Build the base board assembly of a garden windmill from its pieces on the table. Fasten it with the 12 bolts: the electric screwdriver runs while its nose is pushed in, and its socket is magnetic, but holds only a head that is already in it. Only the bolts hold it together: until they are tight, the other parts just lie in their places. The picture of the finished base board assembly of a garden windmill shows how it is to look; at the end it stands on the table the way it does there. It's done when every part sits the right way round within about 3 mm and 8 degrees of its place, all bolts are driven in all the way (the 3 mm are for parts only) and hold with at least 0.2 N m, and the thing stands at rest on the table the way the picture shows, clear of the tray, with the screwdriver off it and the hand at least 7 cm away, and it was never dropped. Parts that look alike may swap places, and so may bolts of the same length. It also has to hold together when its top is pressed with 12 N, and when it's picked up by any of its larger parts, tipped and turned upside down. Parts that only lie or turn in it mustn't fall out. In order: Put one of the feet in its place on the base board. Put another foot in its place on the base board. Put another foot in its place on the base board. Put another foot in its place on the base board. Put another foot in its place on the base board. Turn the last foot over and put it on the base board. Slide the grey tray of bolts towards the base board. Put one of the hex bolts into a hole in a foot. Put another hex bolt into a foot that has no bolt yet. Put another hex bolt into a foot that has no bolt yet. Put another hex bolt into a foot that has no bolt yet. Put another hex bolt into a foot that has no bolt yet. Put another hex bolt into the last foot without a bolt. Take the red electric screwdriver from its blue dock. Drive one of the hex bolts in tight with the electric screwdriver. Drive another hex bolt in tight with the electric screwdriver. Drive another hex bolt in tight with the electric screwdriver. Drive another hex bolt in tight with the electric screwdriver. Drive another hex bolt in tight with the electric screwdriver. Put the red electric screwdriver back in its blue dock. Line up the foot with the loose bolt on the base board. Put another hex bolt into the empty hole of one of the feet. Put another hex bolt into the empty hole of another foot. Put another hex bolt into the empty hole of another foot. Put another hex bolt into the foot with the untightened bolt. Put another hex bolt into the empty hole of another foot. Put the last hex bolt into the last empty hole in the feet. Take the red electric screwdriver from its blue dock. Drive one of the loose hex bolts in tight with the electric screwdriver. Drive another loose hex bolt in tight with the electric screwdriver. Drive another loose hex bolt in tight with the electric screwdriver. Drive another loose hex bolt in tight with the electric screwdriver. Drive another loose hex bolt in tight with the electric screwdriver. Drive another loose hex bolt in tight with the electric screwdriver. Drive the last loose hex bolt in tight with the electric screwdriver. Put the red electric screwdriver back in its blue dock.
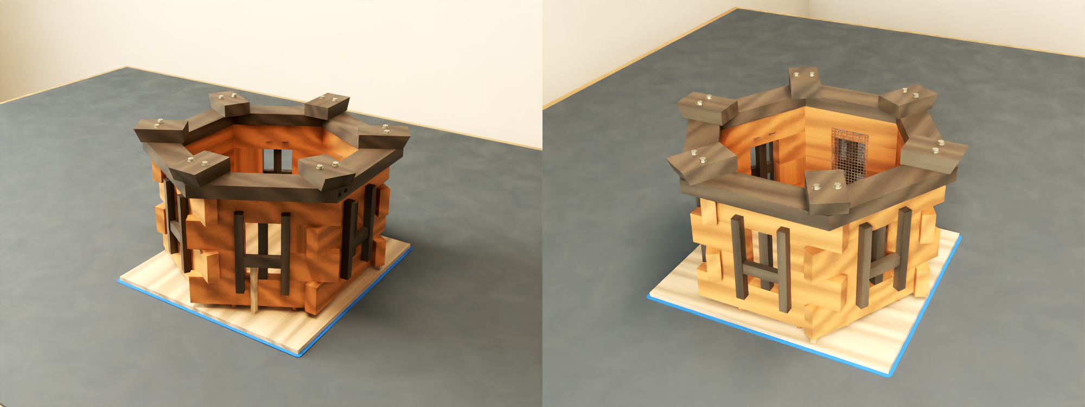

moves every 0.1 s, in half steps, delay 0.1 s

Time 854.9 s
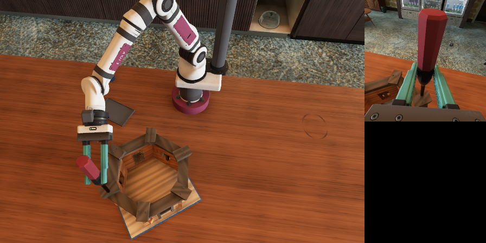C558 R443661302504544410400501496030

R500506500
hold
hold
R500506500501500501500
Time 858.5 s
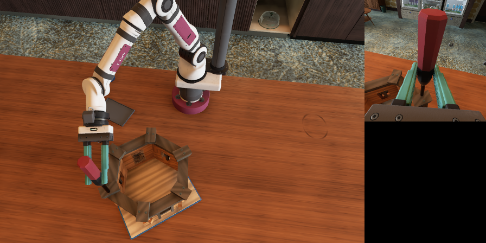C558 R444662302504543410400500496030

hold
hold
hold
R500508500
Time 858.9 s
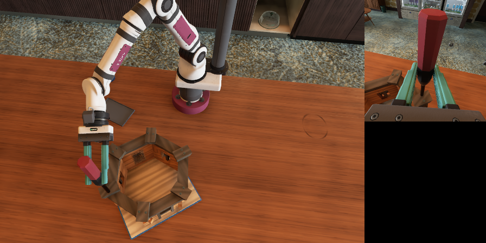C558 R444662302504543410400500496030

hold
hold
hold
hold
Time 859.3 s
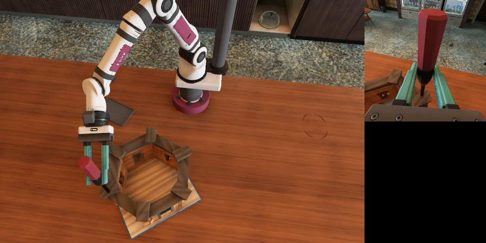C558 R444663302504543410400500496030

hold
hold
hold
hold
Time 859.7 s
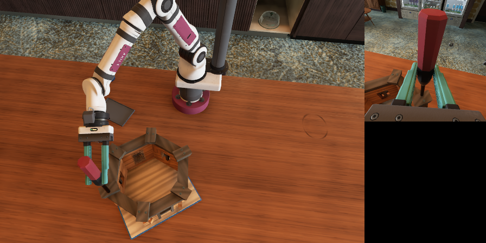C558 R444663302504543410400500496030

R499508499
hold
R500506500
hold
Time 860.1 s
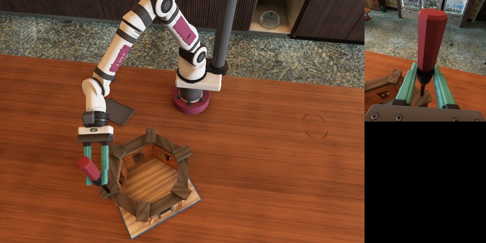C558 R444663302504544410400501496030

R500506500
hold
hold
R500508500
